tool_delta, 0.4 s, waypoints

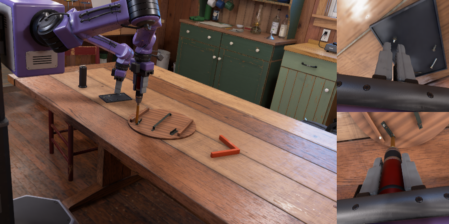R -65 465 1333, 0 100 0, 75 0 -66, 31. L -197 611 1683, -10 99 0, -3 0 -100, 10. Base. Camera 639, 5 38 92, 99 -12 0

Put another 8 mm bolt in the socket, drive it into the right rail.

R500500502500500500469 L500500500500500500501 B500500500
